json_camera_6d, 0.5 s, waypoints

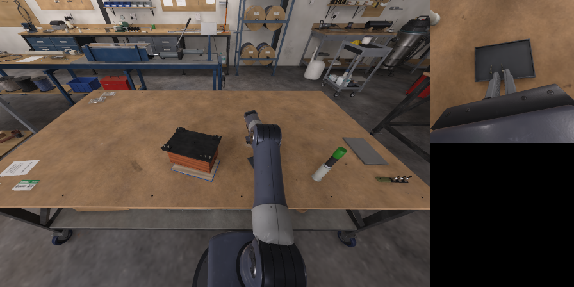R 267 57 875, 26 95 19, -90 31 -31, 12. Base. Head 0 45. Camera 698, 0 -70 -71
{"arm": {"position": [0.267, 0.057, 0.875], "rotation": [0.354, 0.087, -0.931, -0.897, 0.313, -0.312], "gripper": 0.012}, "base": [0.000, 0.000, 0.000], "head": [-0.001, 0.792]}

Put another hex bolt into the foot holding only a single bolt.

{"arm": {"position": [0.274, 0.072, 0.869], "rotation": [0.355, 0.087, -0.931, -0.897, 0.313, -0.312], "gripper": 0.012}, "base": [0.000, 0.000, 0.000], "head": [0.000, 0.792]}
